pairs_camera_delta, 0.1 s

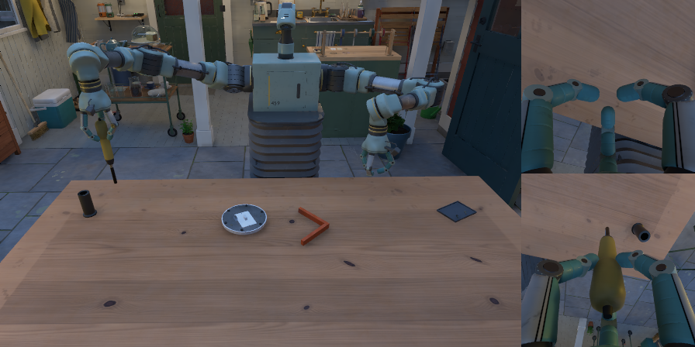R -505 -123 1143, 1 86 51, -97 -13 23, 25, tips 0 -21 146, 18 8 145, -17 12 146. L 398 -1 1259, 4 90 44, -57 39 -73, 24, tips 0 20 132, 17 -10 132, -17 -10 133. Base. Camera 1545, -1 -86 -51

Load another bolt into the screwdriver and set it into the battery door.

R: position x=-2 y=+0 z=+1 rotation rx=+0.0 ry=+0.2 rz=-0.1 grip=-15 thumb thumb_x=-1 thumb_y=+31 thumb_z=-19 index index_x=-32 index_y=-18 index_z=-24 middle middle_x=+35 middle_y=-26 middle_z=-31 | L: position x=-2 y=-1 z=+0 rotation rx=+0.0 ry=+0.2 rz=+0.0 grip=-1 thumb thumb_x=+0 thumb_y=+0 thumb_z=+0 index index_x=+0 index_y=+0 index_z=+0 middle middle_x=+0 middle_y=+0 middle_z=+0 | base forward=+1 left=+39 turn_left=+0.0
